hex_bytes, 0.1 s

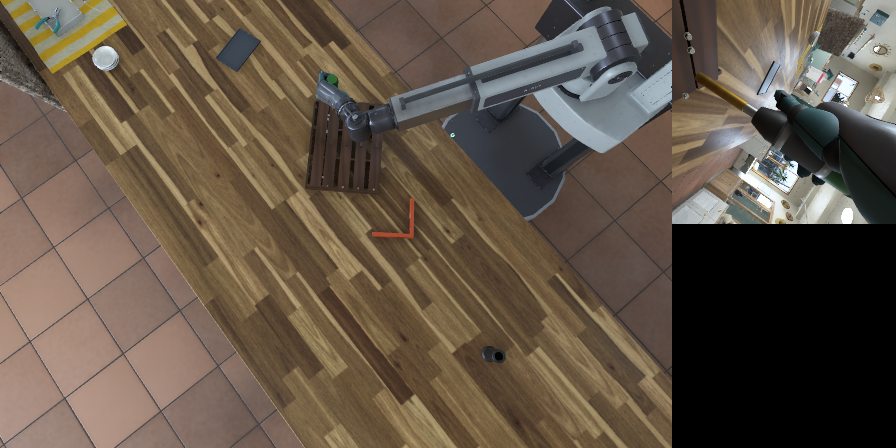R -27 1243 728, 18 26 95, -98 11 16, 0, tips 65 96 78, 21 43 87, 5 34 82, -11 34 77, -28 41 73. Base. Camera 1434, -2 98 21, 100 2 0

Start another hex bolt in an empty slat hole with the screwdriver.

82C81C7EF83E7FE814FFF800800800800800800800800800800800800800800800800800800
